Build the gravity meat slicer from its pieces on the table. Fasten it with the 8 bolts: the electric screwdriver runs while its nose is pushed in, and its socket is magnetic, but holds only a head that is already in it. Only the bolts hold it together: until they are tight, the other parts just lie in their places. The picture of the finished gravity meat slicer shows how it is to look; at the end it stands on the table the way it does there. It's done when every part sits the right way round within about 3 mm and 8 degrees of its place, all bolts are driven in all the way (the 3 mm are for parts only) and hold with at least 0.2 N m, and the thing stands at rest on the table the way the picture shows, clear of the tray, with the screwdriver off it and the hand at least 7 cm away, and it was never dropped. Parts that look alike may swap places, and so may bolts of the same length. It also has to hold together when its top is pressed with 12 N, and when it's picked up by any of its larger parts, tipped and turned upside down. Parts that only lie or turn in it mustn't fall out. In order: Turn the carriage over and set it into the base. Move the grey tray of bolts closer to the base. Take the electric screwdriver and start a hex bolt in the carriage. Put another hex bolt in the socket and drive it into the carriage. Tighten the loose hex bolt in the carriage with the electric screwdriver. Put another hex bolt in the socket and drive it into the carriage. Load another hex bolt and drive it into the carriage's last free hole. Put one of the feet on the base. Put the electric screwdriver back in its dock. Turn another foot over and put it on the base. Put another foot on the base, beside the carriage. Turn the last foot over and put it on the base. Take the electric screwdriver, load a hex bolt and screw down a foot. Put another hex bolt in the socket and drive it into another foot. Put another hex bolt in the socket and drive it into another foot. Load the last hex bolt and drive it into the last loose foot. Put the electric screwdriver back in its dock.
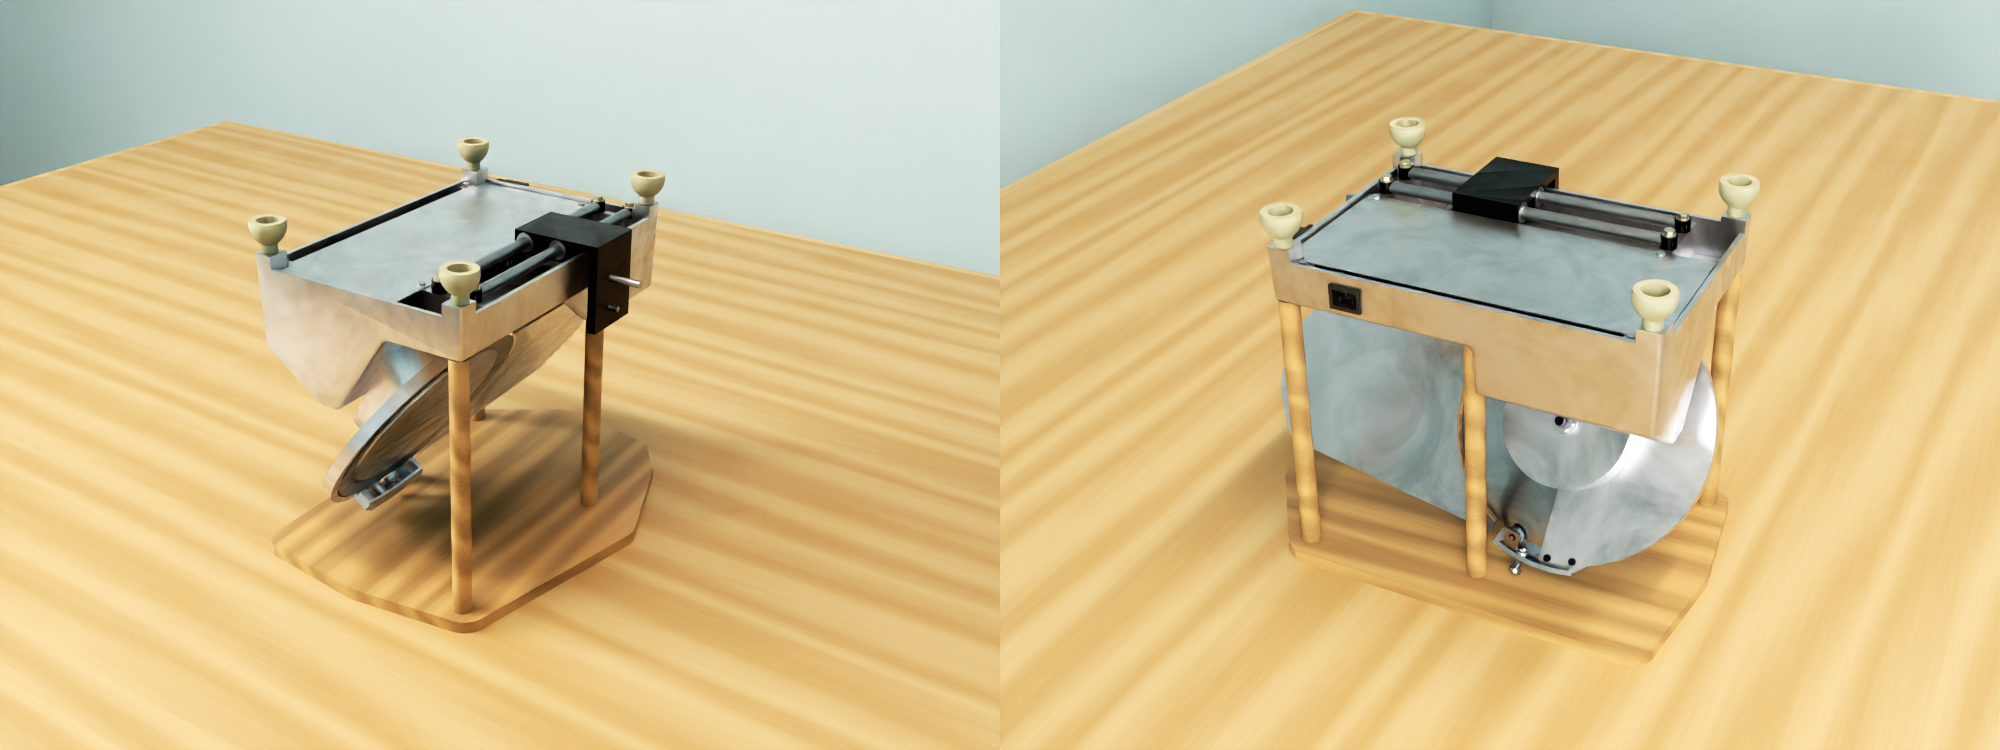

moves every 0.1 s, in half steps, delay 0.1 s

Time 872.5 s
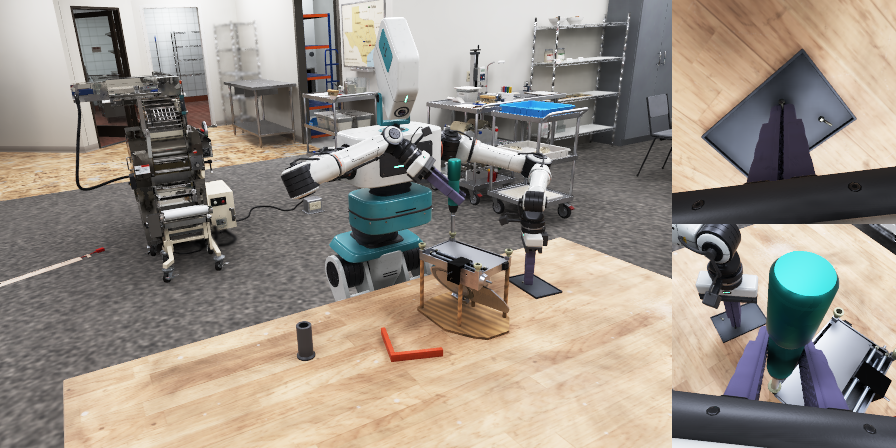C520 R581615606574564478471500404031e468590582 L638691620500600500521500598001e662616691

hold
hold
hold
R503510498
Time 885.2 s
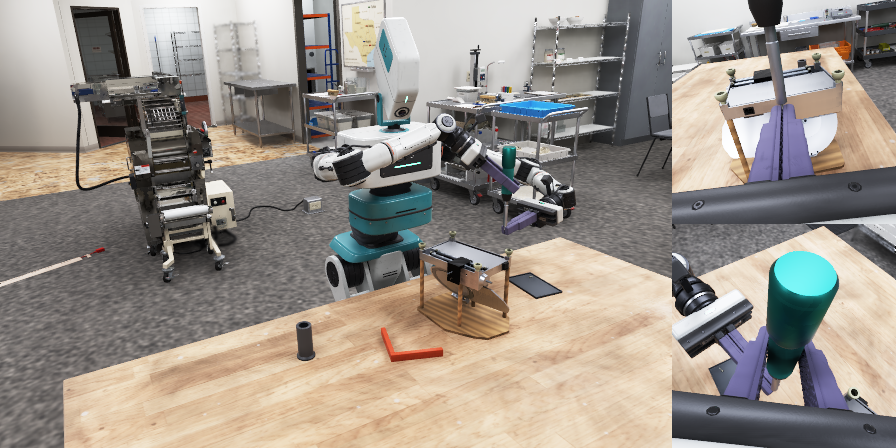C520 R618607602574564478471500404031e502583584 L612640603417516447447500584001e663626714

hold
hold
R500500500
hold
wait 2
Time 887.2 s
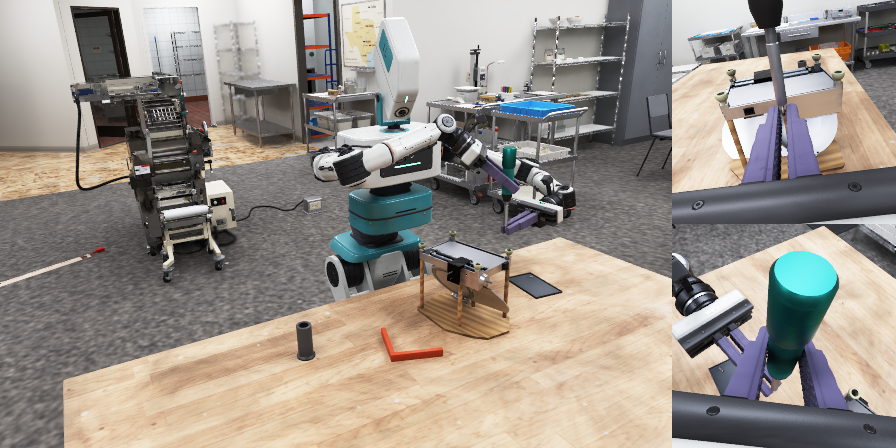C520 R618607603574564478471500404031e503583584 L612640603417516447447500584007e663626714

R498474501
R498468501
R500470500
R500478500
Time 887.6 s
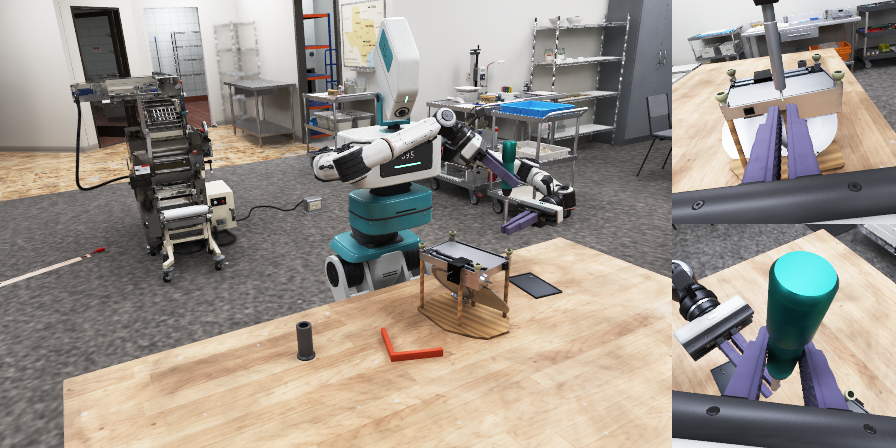C520 R618602603574564478471500404031e503581584 L612640603417516447447500584007e663626714

hold
hold
hold
hold
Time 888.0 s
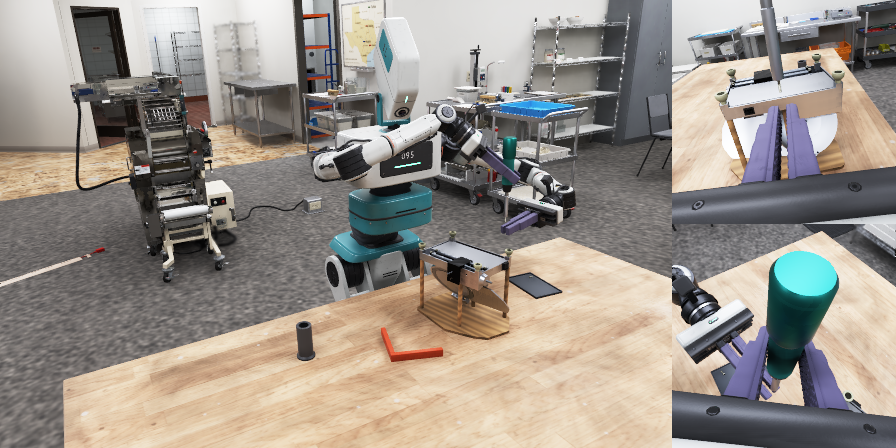C520 R618601603574564478471500404031e503580585 L612640603417516447447500584007e663626714

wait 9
R500498500
hold
hold
hold
L498500501
hold
R498498497 L501504502501500497500
R495500489 L507512508505500492500
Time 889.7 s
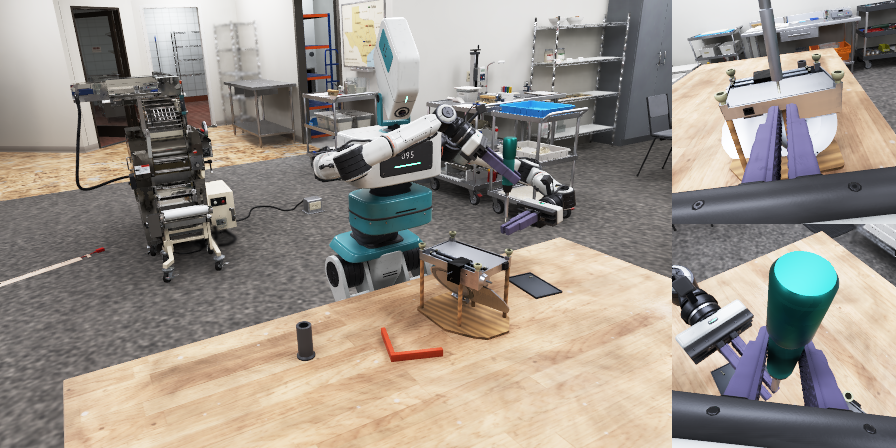C520 R618601602574564478471500404031e503580585 L612640603417516447447500584007e663626714

R493502474 L516524514513500483500
R491502454 L526540524522500468500
R487504436 L539556533531498455505
R484504423e464512491 L549568543537498445500
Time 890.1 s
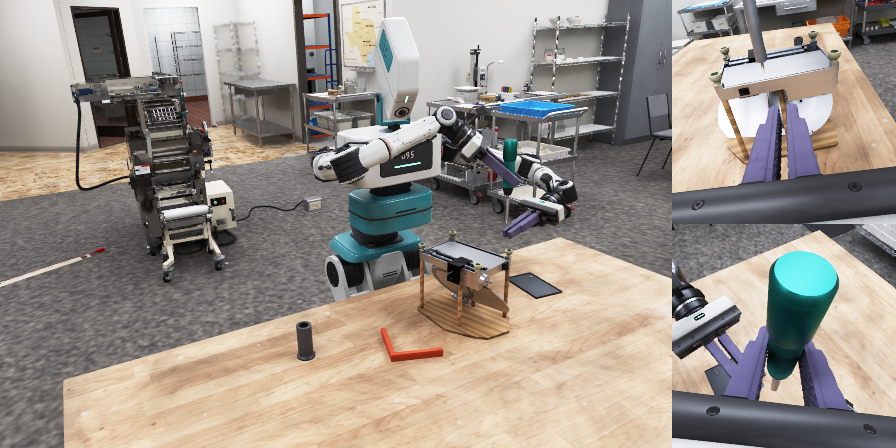C520 R617601598574564478472500404031e500582584 L614644605419527449447499585007e665621716

R482504417 L556574550543500439500
R481504418 L560572552543498436500
R482506424 L563568553543498436500
R486506438 L564566555543498436500
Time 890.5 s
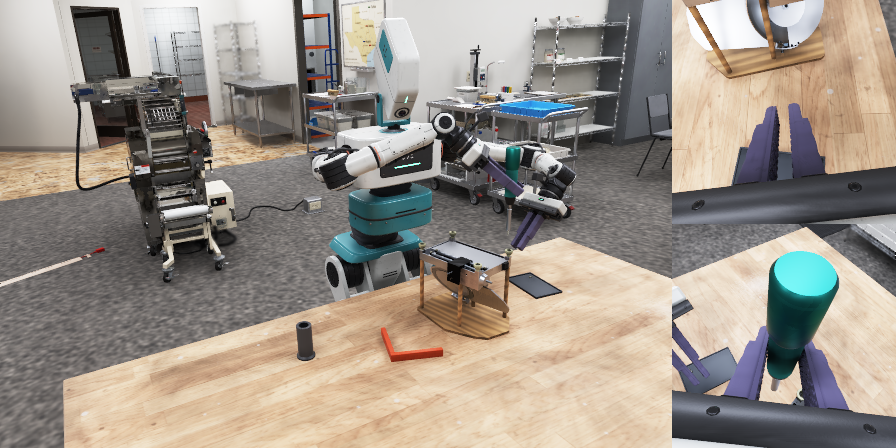C520 R613603579574564478471500404031e493585582 L627660617445576465445498583012e667612715

R489508455 L562564551540498438500
R494506475 L555564544535498446500
R495506489 L542560535528498457503e496500458
R498506497 L527552526518500472500
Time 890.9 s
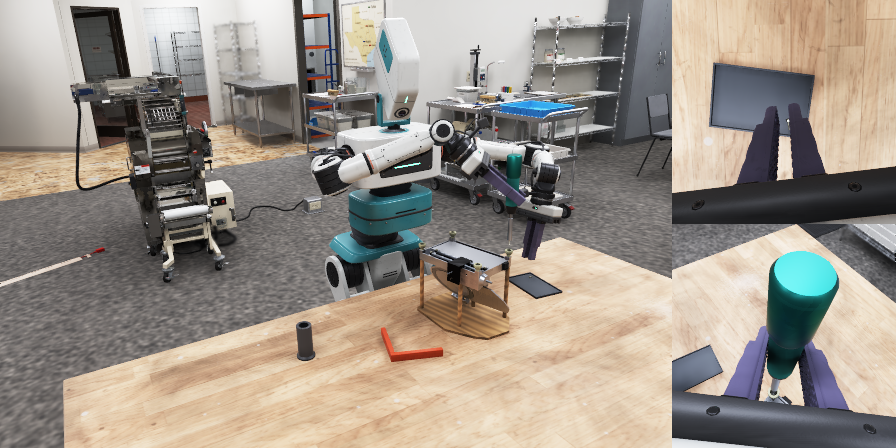C520 R611605569574564478471500404031e490588581 L640674628485598491442499581012e667610707

L514542515511500484500
L506530506505500492500
L502518499501500497495
hold
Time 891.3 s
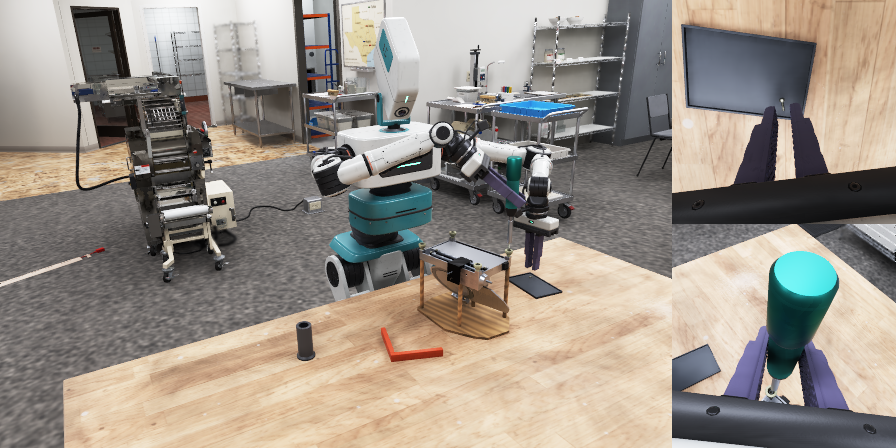C520 R611606568574564478471500404031e490588581 L644684631500600500441499581015e666612703

R498498501
L498500501500500500505
hold
hold
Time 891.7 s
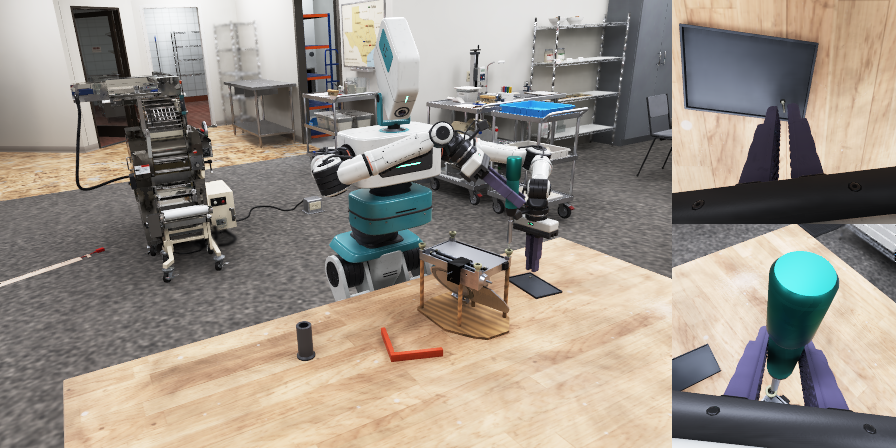C520 R611606568574564478471500404031e489588581 L644685631500600500441500581010e666612702

hold
hold
hold
hold
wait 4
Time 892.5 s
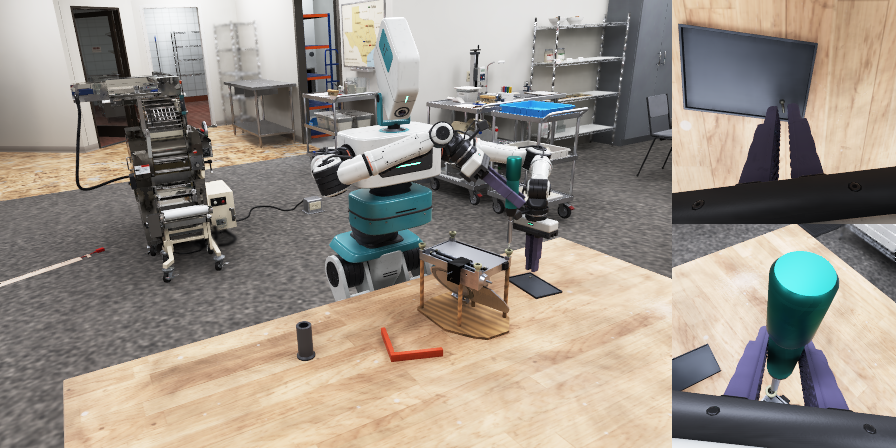C520 R610606568574564478471500404031e489588581 L644685631500600500441499581010e666612702

hold
hold
hold
hold
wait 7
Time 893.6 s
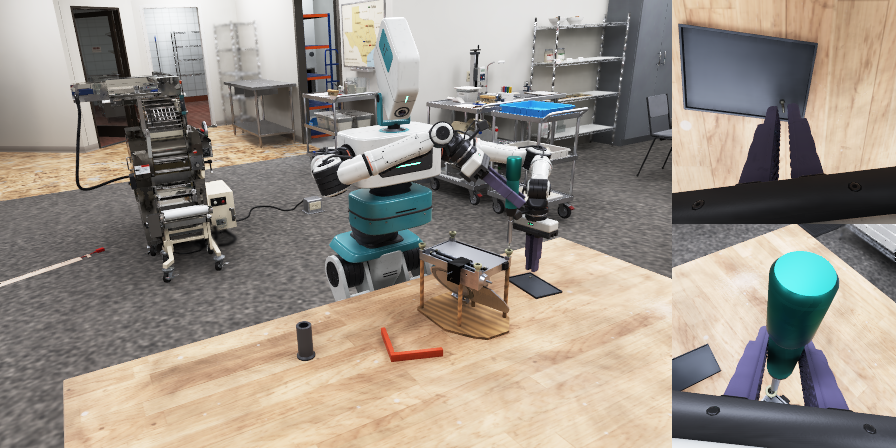C520 R611606568574564478471500404031e489588581 L644685631500600500441500581010e666612702

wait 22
R501500502
R502502503
R502506503
R501508502
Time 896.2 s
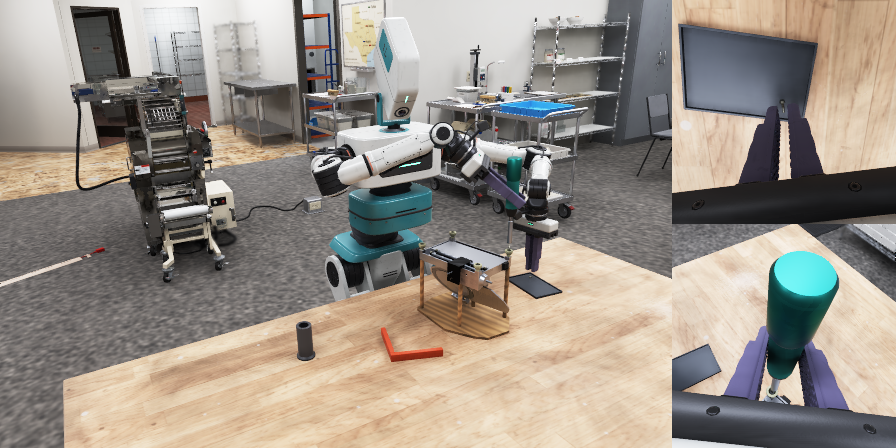C520 R611607568574564478471500404031e490589581 L644685631500600500441500581010e666612702

R501508502
R499508503
R499508503
R500510500
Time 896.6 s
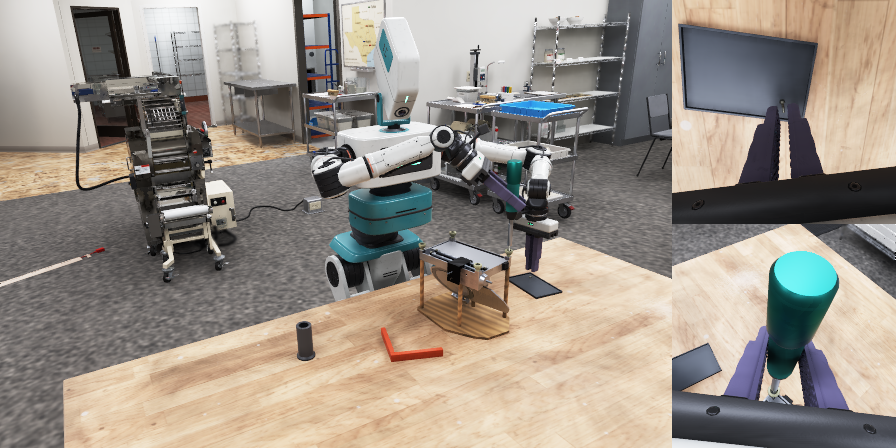C520 R611609569574564478471500404031e490590581 L644685631500600500441500581010e666612702

R500510500
R500508500
R500504500
R500504500
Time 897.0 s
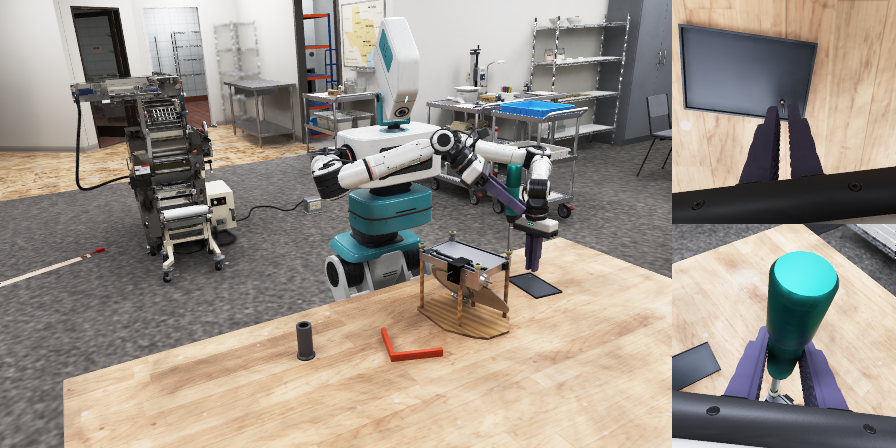C520 R611611569574564478471500404031e489591580 L644685631500600500441500581010e666612702

R500498500
R501500502
hold
hold
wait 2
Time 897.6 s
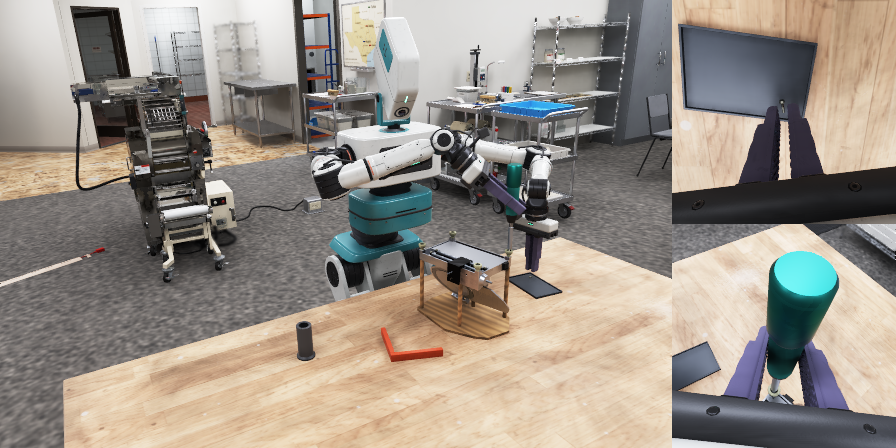C520 R611611569574564478471499404031e490591581 L644685631500600500441500581010e666612702

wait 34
R502502499
hold
R500500500
R499500498
hold
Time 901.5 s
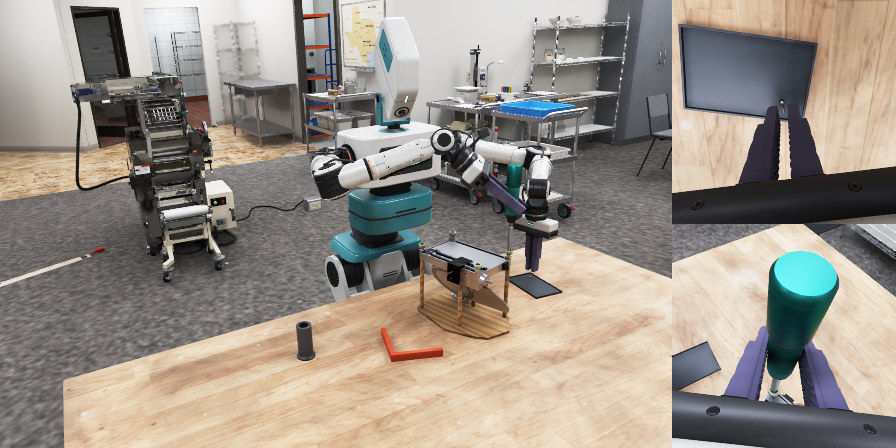C520 R611611569574564478471500404031e490591581 L644685631500600500441500581010e666612702

R499502498
hold
R499506498
R499508498
R499510498
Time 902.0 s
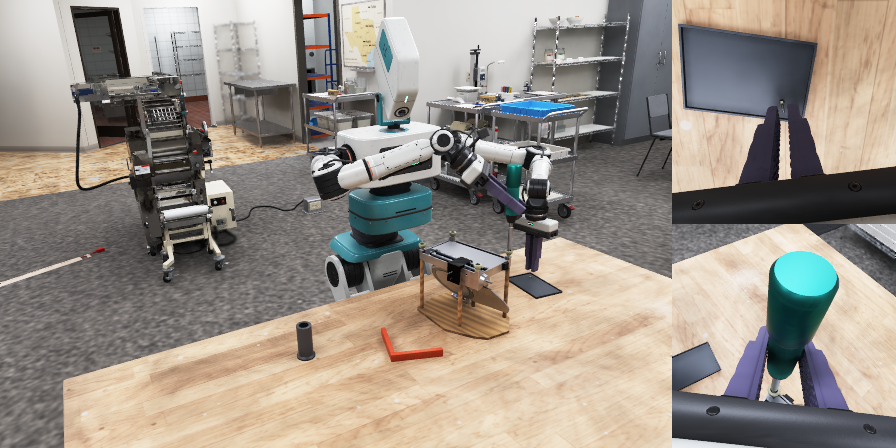C520 R611611569574564478471500404031e489591580 L644685631500600500441500581010e666612702

R499498498
hold
hold
hold
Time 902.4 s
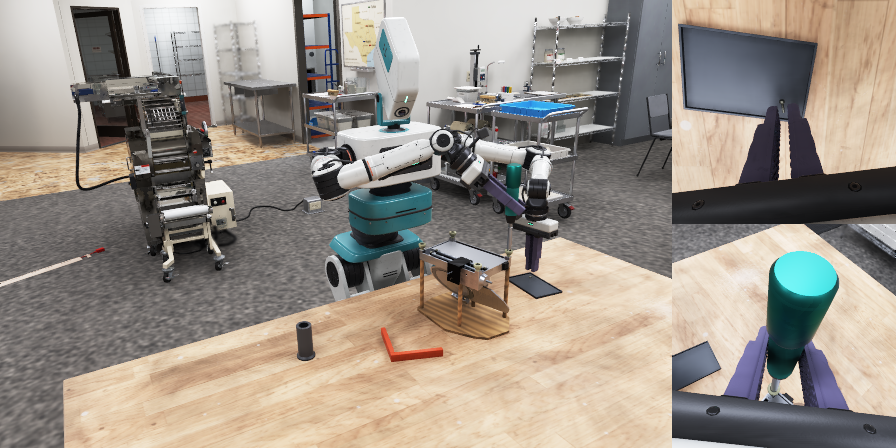C520 R611611568574564478471500404031e489591580 L644685631500600500441500581010e666612702

hold
hold
hold
hold
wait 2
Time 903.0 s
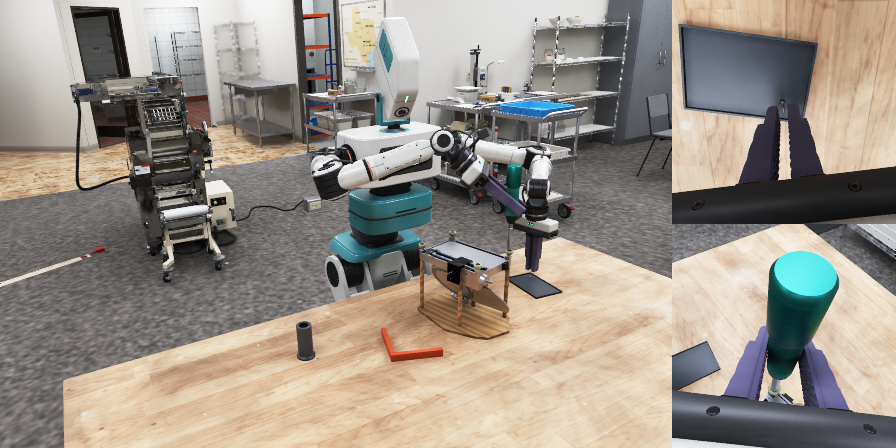C520 R611611568574564478471500404031e489591580 L644685631500600500441500581010e666612702

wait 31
R500496500
R500494500
R499494498
hold
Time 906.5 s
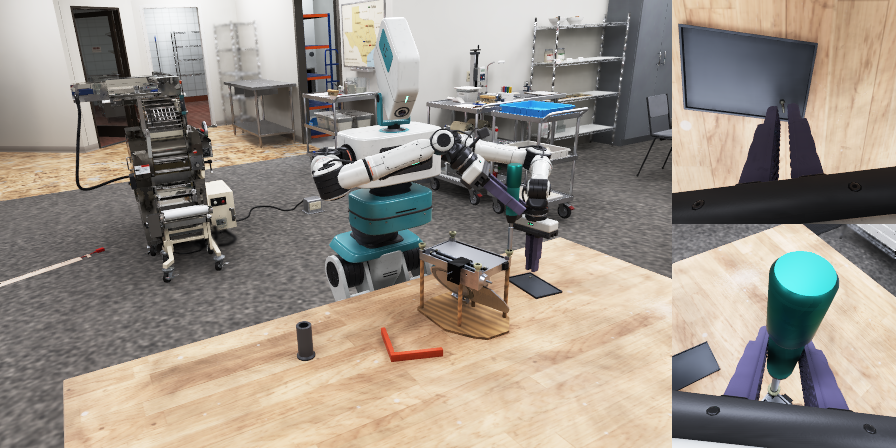C520 R611611568574564478471500404031e489591580 L644685631500600500441499581010e666612702

R500500500
R500502500
R498504501
R500498500
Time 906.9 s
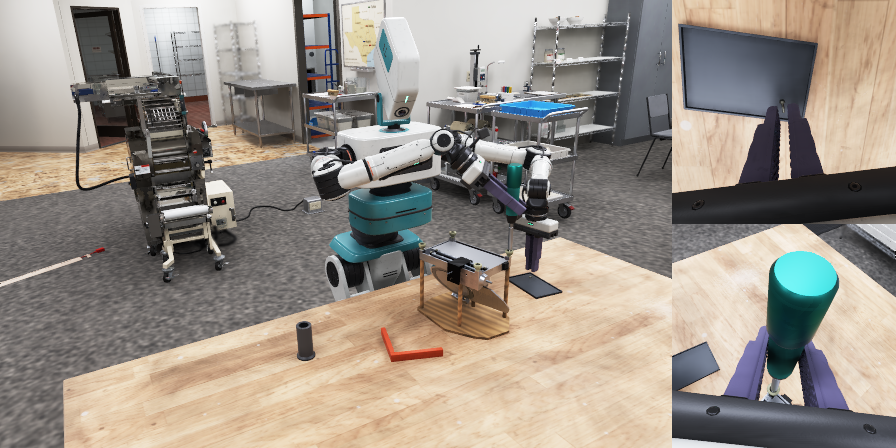C520 R611611568574564478471500404031e489591580 L644685631500600500441500581010e666612702

hold
hold
hold
hold
hold
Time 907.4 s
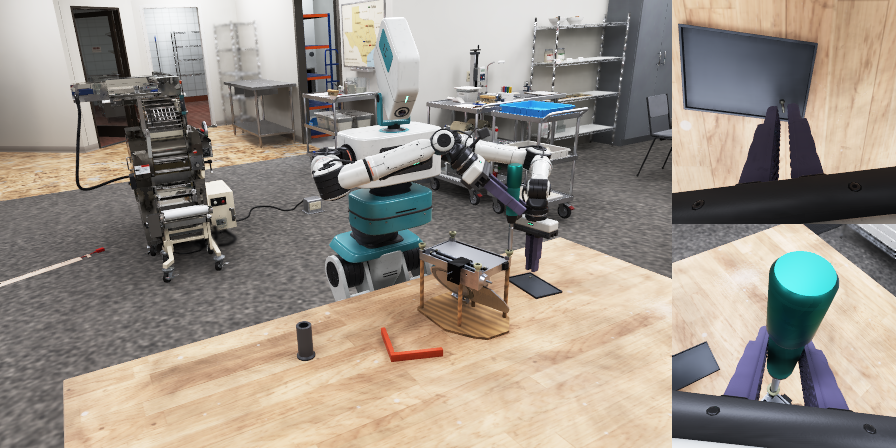C520 R611611568574564478471500404031e490591580 L644685631500600500441500581010e666612702

hold
hold
hold
hold
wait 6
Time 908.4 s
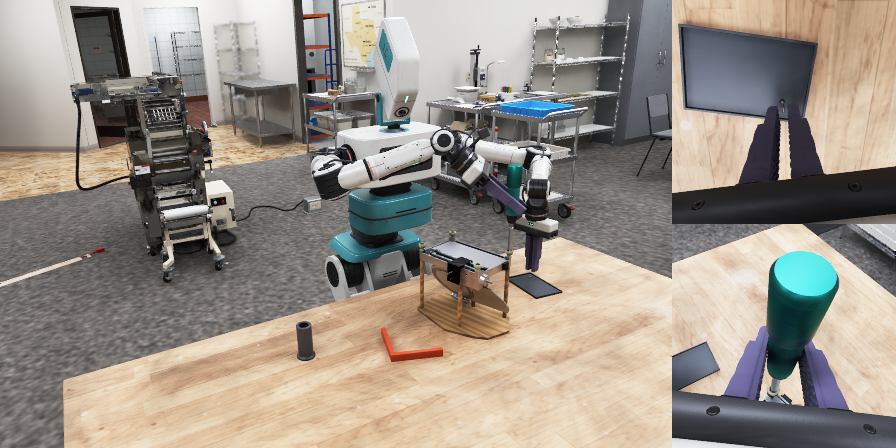C520 R611611568574564478471500404031e489591580 L644685631500600500441500581010e666612702

hold
hold
hold
hold
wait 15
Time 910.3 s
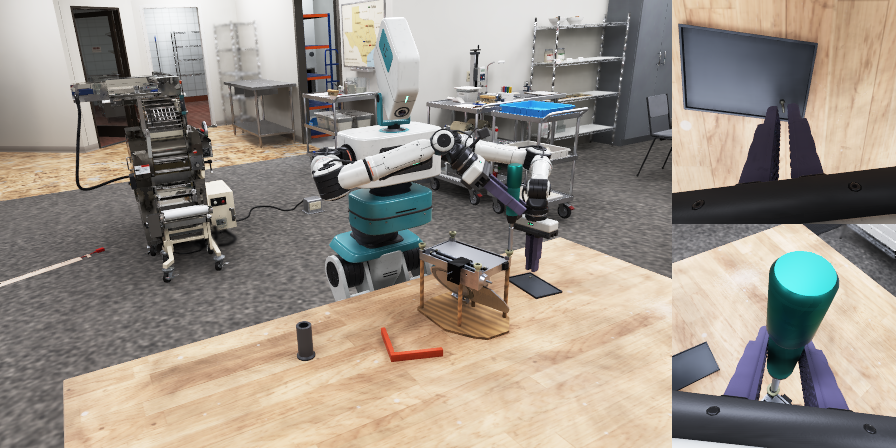C520 R611611568574564478471500404031e489591580 L644685631500600500441500581010e666612702

hold
hold
hold
hold
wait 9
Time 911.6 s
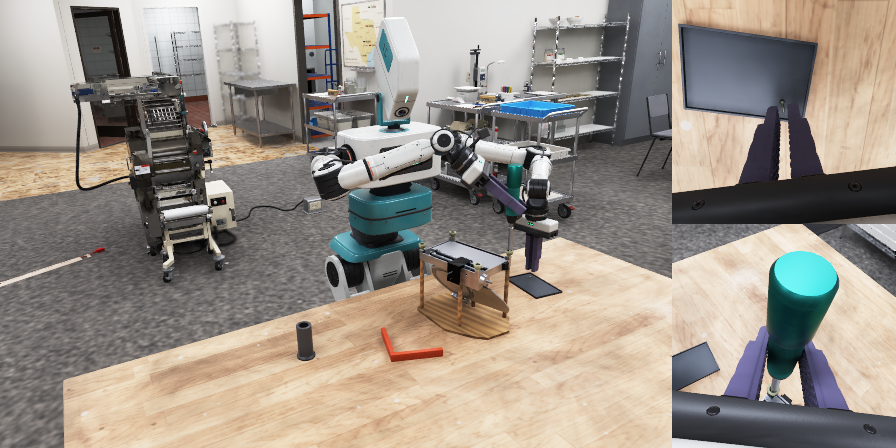C520 R611611568574564478471500404031e489591580 L644685631500600500441500581010e666612702

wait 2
R499498503
hold
R499500503
R498502501
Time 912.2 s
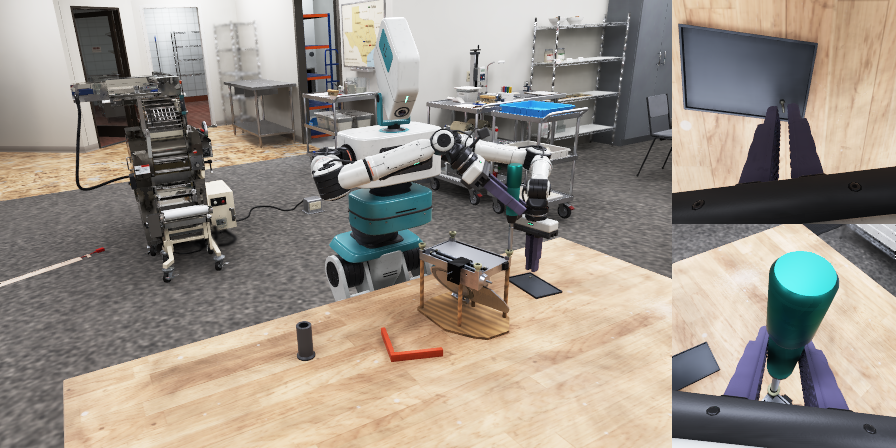C520 R611611568574564478471500404031e489591580 L644685631500600500441500581010e666612702

R498504501
R500508500
R498510501
R499500498
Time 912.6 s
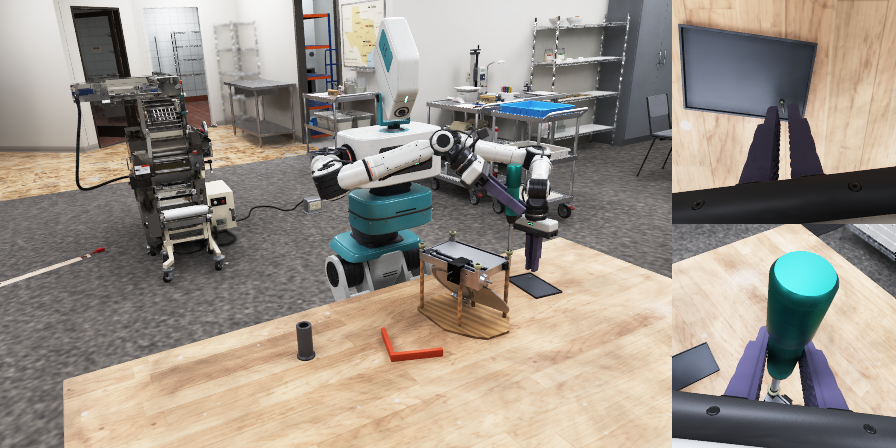C520 R611611568574563477471500404031e489591580 L644685631500600500441500581010e666612702

R501498497
hold
hold
hold
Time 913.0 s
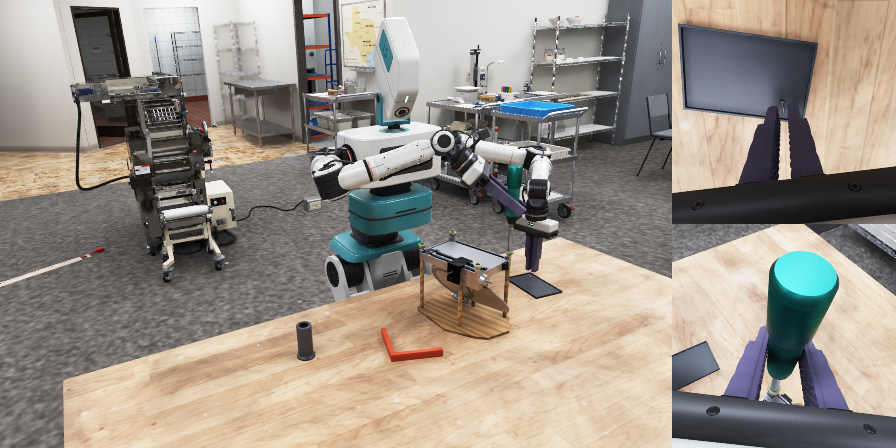C520 R611611568574564478471500404031e489591580 L644685631500600500441499581010e666612702

hold
hold
hold
hold
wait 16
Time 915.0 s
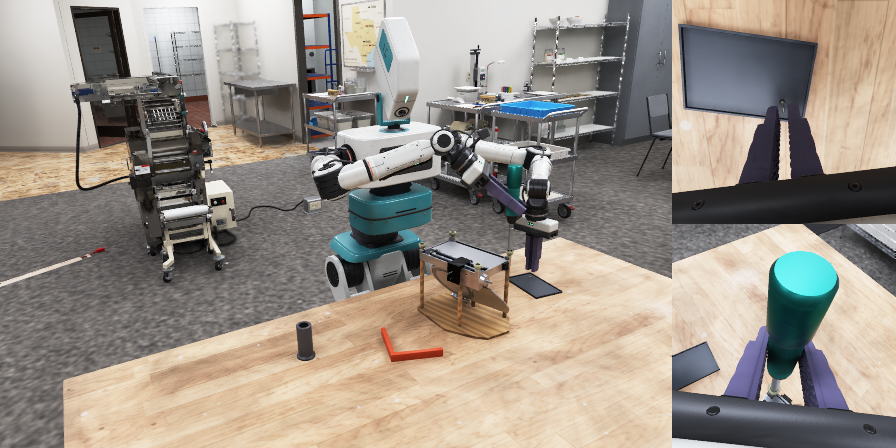C520 R611611568574564478471500404031e489591580 L644685631500600500441500581010e666612702

hold
hold
hold
hold
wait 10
